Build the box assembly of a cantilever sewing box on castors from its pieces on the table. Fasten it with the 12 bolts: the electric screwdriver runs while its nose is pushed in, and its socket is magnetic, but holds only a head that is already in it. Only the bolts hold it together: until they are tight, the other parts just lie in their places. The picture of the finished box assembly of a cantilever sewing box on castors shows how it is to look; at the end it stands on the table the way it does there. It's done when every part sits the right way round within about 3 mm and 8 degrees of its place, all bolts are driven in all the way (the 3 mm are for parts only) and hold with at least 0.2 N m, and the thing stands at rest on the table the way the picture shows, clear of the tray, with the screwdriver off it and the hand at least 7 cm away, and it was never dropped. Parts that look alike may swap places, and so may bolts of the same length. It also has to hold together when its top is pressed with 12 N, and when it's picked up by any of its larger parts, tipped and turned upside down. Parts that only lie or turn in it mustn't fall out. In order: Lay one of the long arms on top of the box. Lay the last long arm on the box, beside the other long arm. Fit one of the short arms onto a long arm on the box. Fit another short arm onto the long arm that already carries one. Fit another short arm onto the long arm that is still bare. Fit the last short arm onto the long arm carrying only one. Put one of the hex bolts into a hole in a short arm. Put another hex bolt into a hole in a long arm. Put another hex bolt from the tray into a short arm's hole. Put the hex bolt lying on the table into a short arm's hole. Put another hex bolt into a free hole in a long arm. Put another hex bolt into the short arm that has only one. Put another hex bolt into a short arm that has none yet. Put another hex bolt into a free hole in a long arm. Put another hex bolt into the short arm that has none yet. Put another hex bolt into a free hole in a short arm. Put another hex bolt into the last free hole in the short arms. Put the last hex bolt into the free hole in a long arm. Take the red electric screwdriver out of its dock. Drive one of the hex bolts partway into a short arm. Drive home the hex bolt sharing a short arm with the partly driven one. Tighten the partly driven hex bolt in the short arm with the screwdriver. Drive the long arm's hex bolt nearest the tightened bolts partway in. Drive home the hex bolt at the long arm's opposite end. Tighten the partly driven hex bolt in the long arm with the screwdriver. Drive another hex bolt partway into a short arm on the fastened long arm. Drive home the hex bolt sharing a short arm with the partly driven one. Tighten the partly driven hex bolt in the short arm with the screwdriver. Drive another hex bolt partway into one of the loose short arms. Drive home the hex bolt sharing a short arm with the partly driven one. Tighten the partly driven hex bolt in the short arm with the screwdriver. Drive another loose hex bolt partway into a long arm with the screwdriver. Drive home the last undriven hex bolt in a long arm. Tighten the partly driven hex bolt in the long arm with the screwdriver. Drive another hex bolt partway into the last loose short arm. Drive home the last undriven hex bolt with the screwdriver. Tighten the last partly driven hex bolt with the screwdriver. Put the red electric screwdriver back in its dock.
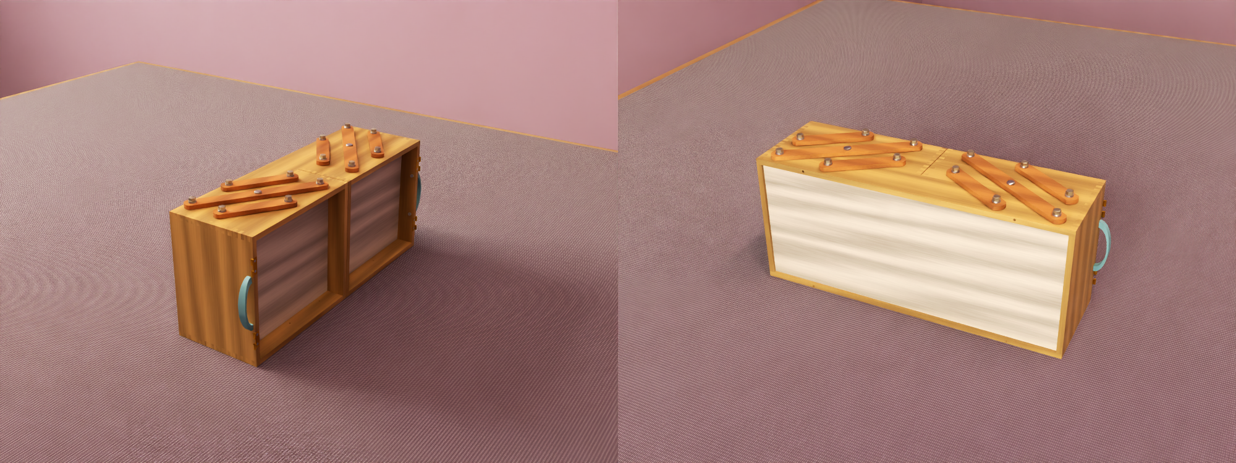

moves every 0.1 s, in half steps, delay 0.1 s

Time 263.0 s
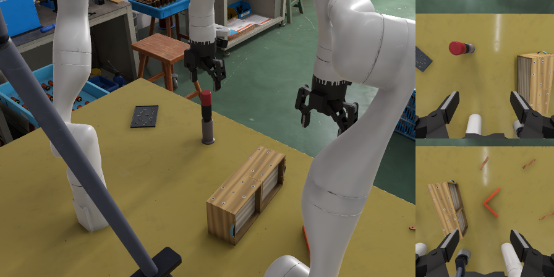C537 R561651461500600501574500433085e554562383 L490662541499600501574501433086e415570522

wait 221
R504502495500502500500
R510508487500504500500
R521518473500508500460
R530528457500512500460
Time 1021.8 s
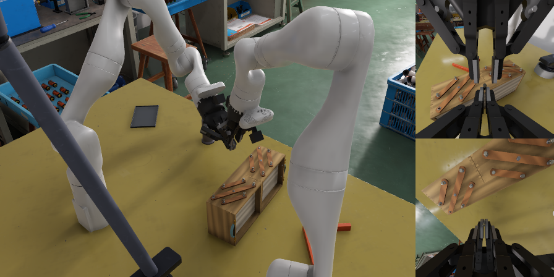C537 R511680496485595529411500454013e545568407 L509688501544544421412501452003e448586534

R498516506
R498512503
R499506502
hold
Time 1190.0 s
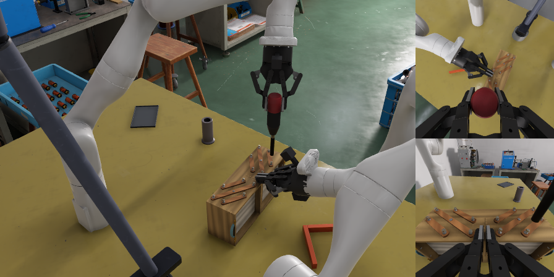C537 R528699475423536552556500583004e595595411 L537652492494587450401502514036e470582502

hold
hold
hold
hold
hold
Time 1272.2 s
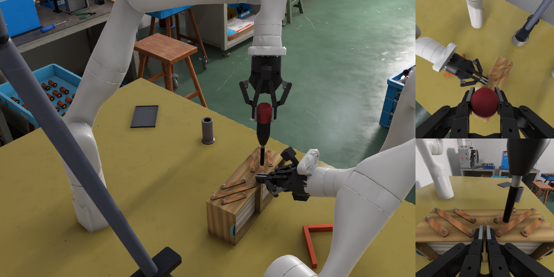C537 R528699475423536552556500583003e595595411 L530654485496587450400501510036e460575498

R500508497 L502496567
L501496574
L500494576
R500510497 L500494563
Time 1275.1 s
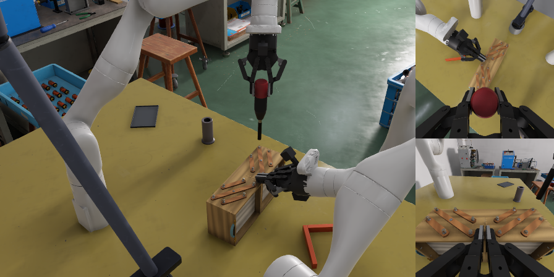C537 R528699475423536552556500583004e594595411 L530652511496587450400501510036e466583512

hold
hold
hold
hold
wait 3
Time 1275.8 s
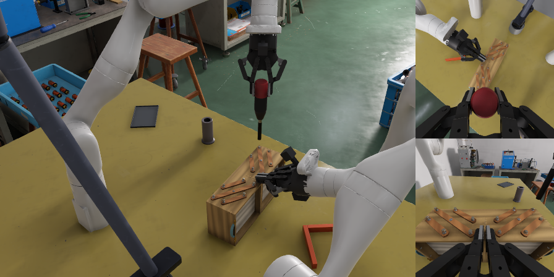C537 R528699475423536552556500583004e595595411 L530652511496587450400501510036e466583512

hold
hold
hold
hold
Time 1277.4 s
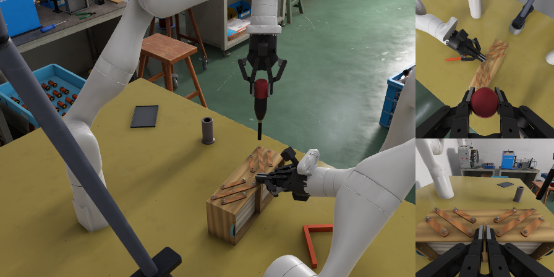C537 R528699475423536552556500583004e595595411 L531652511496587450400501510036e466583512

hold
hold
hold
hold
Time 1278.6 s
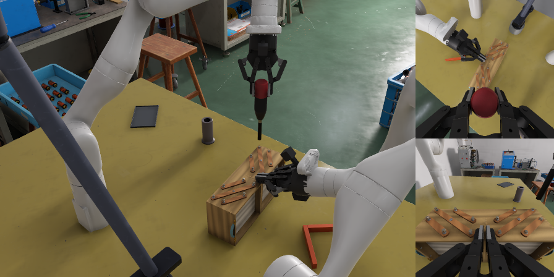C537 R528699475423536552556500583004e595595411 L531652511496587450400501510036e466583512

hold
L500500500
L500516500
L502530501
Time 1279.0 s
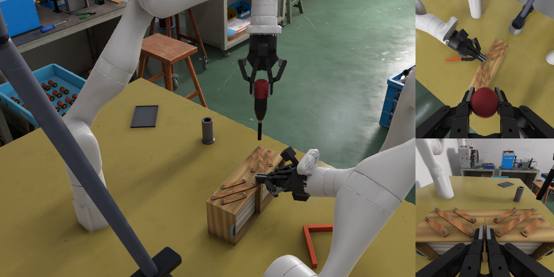C537 R528699475423536552556500583004e595595411 L531652511496587450400501510036e466583512

L502528501
L499514502
R501508498 L500504500
R500510497 L500502500
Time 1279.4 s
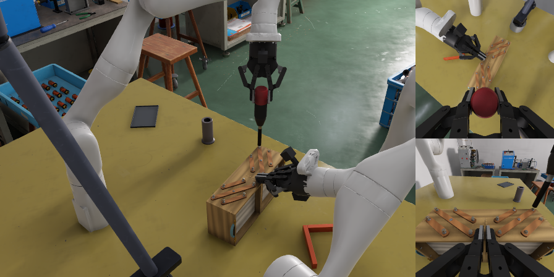C537 R528699475423536552556500583003e595595411 L531657511496587450400501510036e466584512

L500504500
L499506502
L500506500
L500506500
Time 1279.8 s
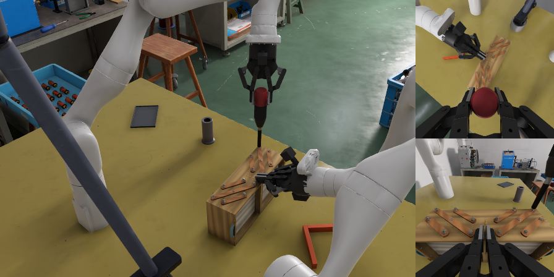C537 R528699475423536552556500583004e595595411 L530659511496587450400501510036e466584512

L500506500
L500506500
L500508500
L500506500
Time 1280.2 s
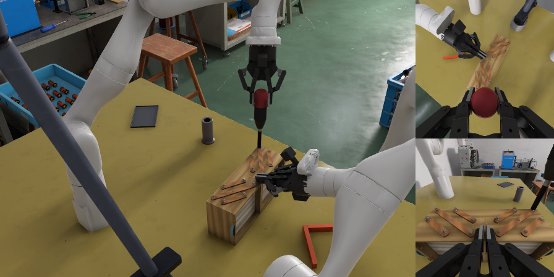C537 R528699475423536552556500583004e595595411 L531659511496587450400501510036e466584512

hold
L500508503
L500510503
L499512502
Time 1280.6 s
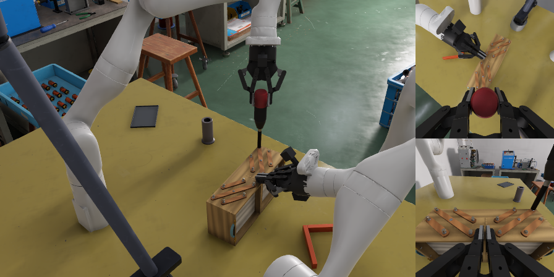C537 R528699475423536552556500583004e595595411 L531660511496587450400501510036e466584512

hold
L500510500
L500512500
hold
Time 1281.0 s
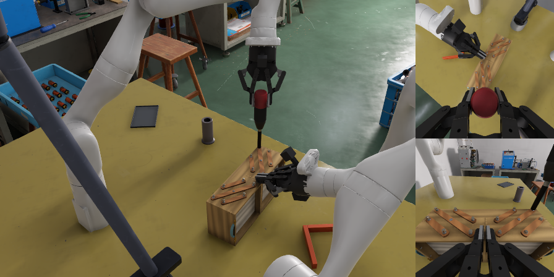C537 R528699475423536552556500583004e595595411 L530660511496587450400501510036e466584512

hold
hold
hold
R501508498
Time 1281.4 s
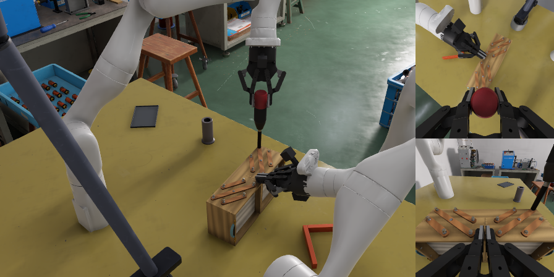C537 R528699475423536552556500583004e595595411 L530661511496587450400501510036e466584512

R500510497
hold
hold
hold
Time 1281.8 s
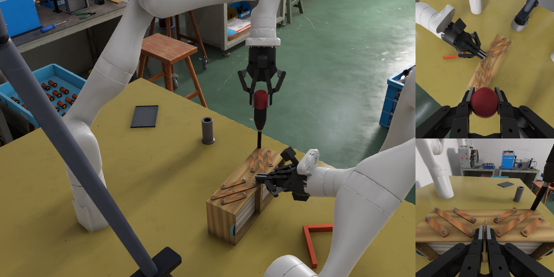C537 R528699475423536552556500583004e595595411 L530661511497587450400501509036e466583512

hold
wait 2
L499508502
L499502502
L499496502
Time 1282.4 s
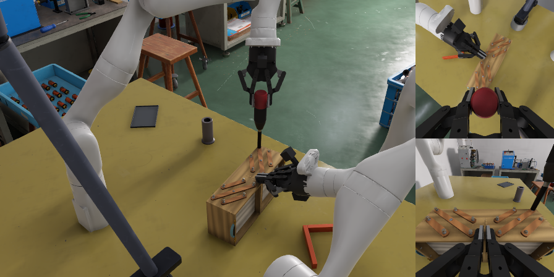C537 R528699475423536552556500583004e595595411 L530661511496587450400501510036e466584512

hold
hold
hold
hold
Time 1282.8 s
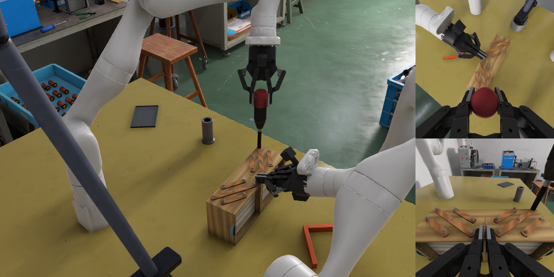C537 R528699475423536552556500583004e595595411 L530660511496586450400502510036e466584512

hold
hold
R501506498
R500510497
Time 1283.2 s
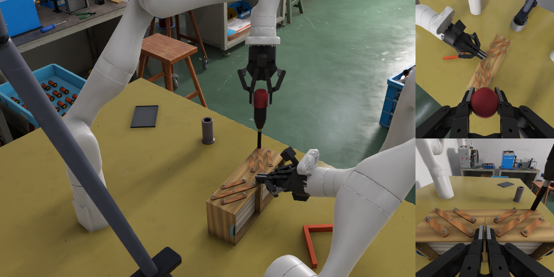C537 R528699475423536552556500583004e595595411 L530660511497586450400502510036e466584512

hold
hold
hold
hold
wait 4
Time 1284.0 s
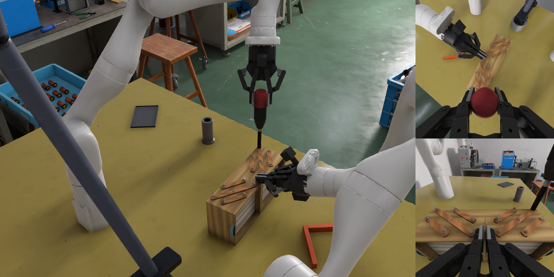C537 R528699475423536552556500583004e595595411 L530660511497586450400502510036e466584512

hold
hold
hold
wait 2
R501508498
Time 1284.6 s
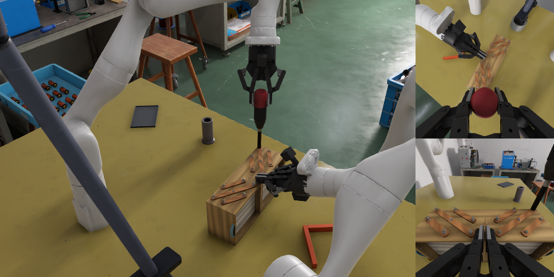C537 R528699475423536552556500583003e595595411 L530660511497586450400502510036e466584512

R500510497
hold
hold
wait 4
L500498500
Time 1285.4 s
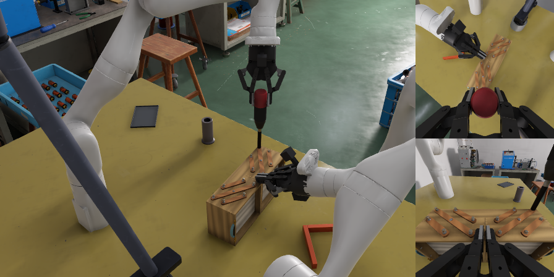C537 R528699475423536552556500583004e595595411 L530660511497586450400502510036e466584512

L500496500
L500488500
L500480500
L498470496
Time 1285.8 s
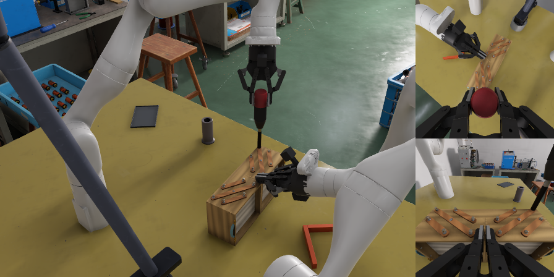C537 R528699475423536552556500583004e595595411 L530660511496586450400502510036e466584512

L497470490
L490476480
L485478473
L477482467
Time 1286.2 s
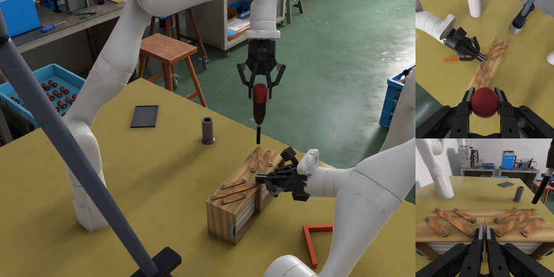C537 R528699475423536552556500583004e595595411 L529654509496587450400501510036e465582510

L474488465
L477492470
L485494476
L491496488
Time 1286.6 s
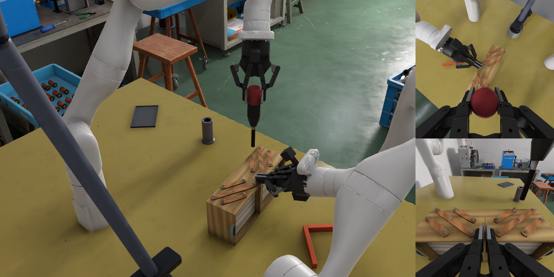C537 R528699475423536552556500583004e595595411 L525652502496587450400501510036e459576506

L499496494
hold
hold
hold
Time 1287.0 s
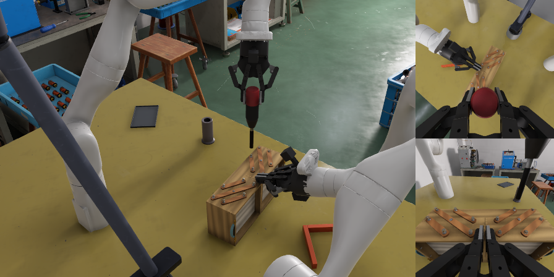C537 R528699475423536552556500583004e595595411 L524651500496587450400501510036e458575504

hold
hold
hold
hold
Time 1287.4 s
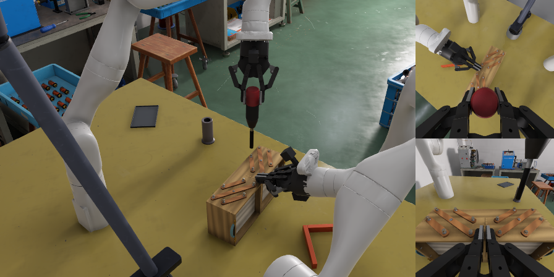C537 R528699475423536552556500583003e595595411 L524652500496587450400501510036e458575505

hold
hold
hold
hold
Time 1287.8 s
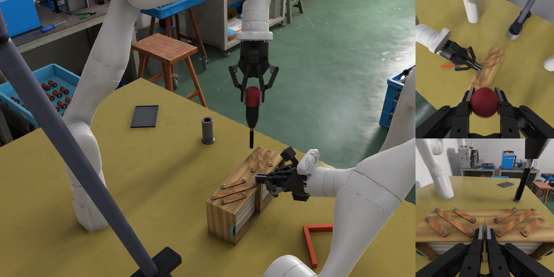C537 R528699475423536552556500583003e595595411 L524652501496587450400501510036e458575505

hold
hold
hold
hold
hold
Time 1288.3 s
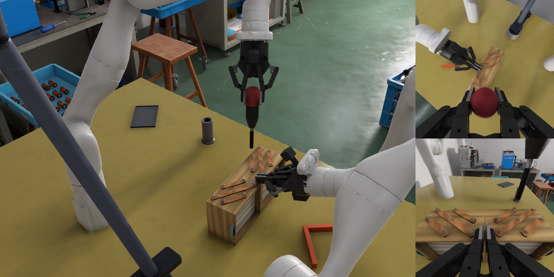C537 R528699475423536552556500583003e595595411 L524652501496587450400501510036e458575505

hold
hold
hold
hold
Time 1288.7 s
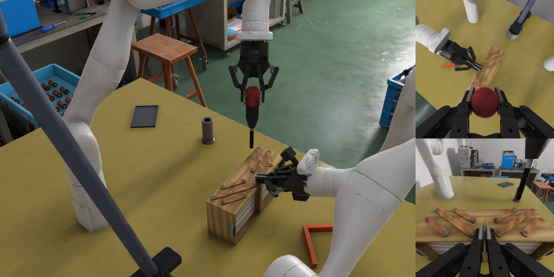C537 R528699475423536552556500583004e595595411 L524652501496587450400501510036e458575505

hold
hold
hold
hold
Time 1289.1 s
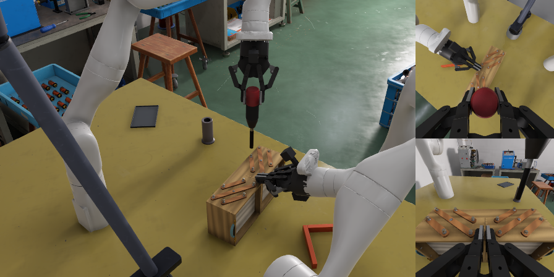C537 R528699475423536552556500583004e595595411 L524652501496587450400501510036e458575505

hold
hold
hold
hold
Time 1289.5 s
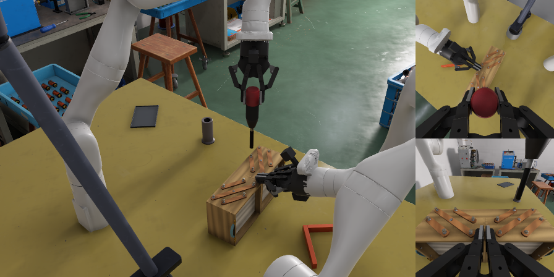C537 R528699475423536552556500583004e595595411 L524652501496587450400501510036e458575505

hold
hold
hold
hold
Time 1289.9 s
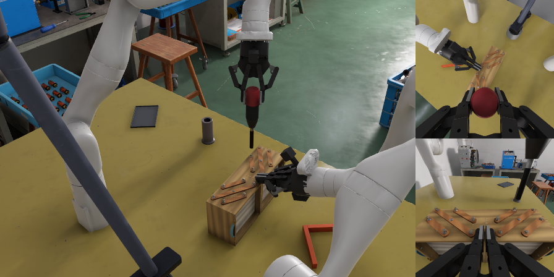C537 R528699475423536552556500583004e595595411 L524652501496587450400501510036e458575505

hold
hold
hold
hold
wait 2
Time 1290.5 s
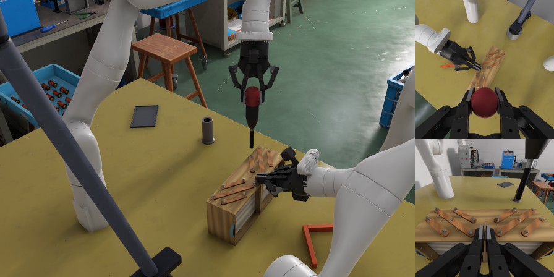C537 R528699475423536552556500583003e595595411 L524652501496587450400501510036e458575505

hold
hold
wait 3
R501508498
hold
